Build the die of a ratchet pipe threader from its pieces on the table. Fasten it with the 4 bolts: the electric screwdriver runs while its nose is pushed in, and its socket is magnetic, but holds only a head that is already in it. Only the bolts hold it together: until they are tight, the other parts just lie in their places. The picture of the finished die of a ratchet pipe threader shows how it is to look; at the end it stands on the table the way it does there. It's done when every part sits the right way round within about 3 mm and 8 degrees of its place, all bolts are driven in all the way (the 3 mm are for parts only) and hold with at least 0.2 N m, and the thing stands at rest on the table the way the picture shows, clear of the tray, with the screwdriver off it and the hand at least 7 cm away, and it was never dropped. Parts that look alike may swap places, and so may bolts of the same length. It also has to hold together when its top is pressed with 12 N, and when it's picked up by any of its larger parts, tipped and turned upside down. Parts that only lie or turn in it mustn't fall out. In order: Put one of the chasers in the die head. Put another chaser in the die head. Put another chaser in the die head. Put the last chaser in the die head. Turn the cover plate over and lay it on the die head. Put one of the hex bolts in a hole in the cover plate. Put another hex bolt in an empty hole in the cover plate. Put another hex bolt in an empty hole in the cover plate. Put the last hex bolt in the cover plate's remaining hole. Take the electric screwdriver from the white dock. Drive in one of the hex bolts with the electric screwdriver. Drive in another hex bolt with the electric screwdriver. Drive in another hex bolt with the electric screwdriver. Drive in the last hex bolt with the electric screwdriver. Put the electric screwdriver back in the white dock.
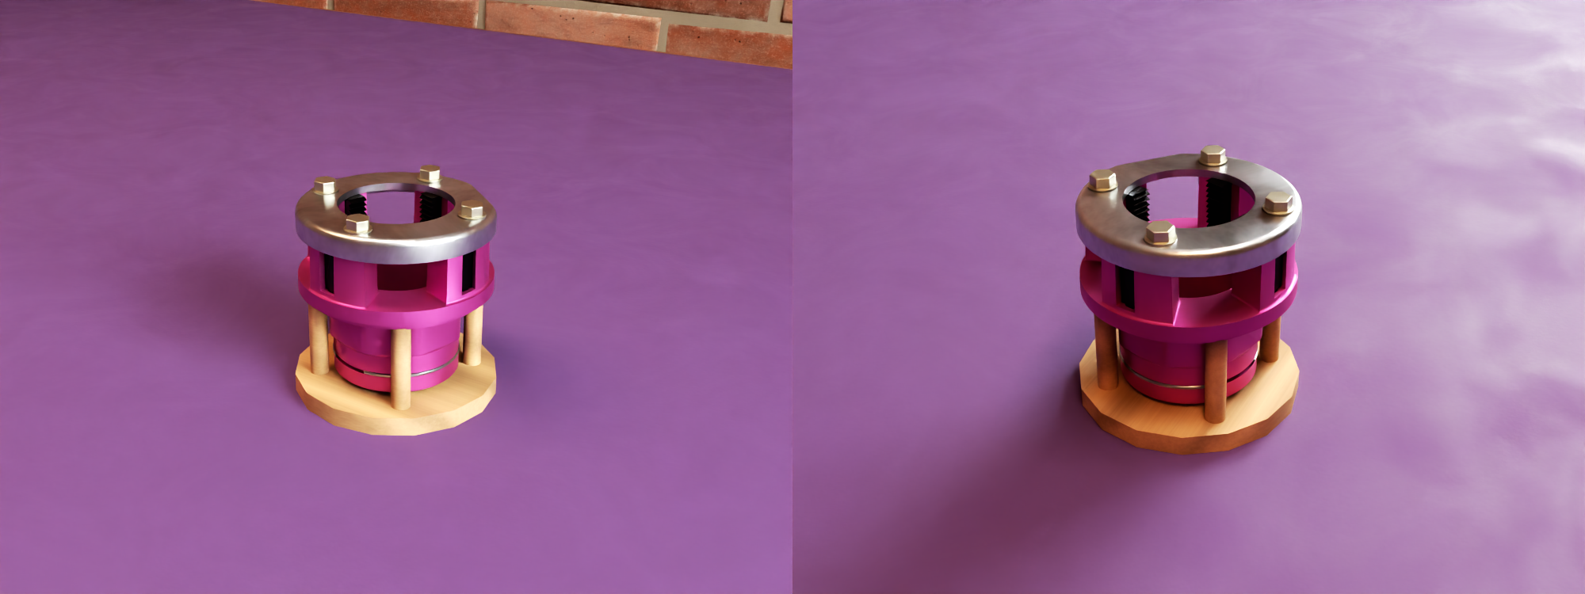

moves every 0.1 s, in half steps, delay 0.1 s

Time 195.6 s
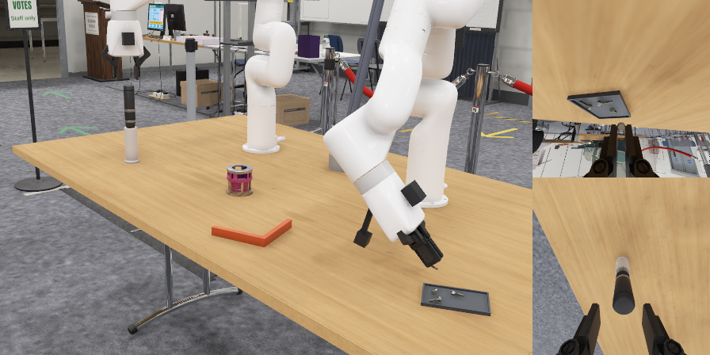C517 R395561701500600499591500542050e491485747 L574611502558575468548501588008e586497585

L441490589514504518500
L440488591513504520500
L440486591513504520500
L438488592515504519500
L439488590515504519500
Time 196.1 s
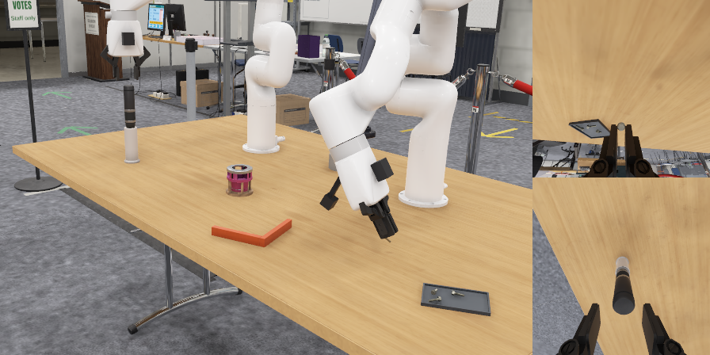C517 R395561701500600499591500542050e491485747 L558608526543587474552500585008e589490600

L444490588514504518500
L439490593515506519500
L437490594515506519500
L438490592515504519500
L437490594516504517500
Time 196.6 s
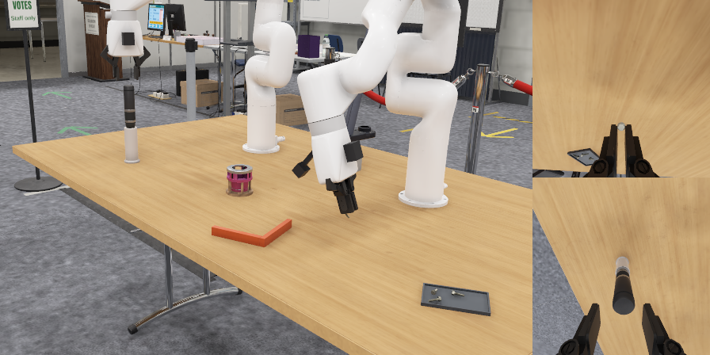C517 R395561701500600499591500542050e491485747 L542605550527595484556498583008e593486613

L439488590516506517500
L437488594515506519500
L437488594515506519500
L438488592516506517500
L438488592516506517500
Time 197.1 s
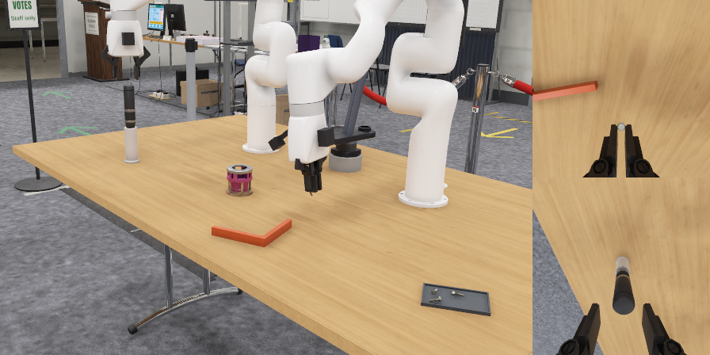C517 R395561701500600499591500542050e491485747 L525602575511599496561497579008e596485623

L438488592516504517500
L439490590516504517500
L439488595516506517500
L441486589517506515500
L440486587516506517500
